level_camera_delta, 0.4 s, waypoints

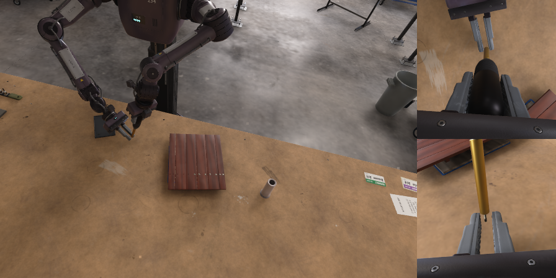R -255 996 796, 75 46 -47, -53 0 -85, 13. L -200 834 765, -27 95 16, 73 10 68, 33. Base. Camera 1038, 10 77 63, 99 -12 0

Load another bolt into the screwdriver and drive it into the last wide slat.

R483484508499497506500 L515483489503487496467 B500500500
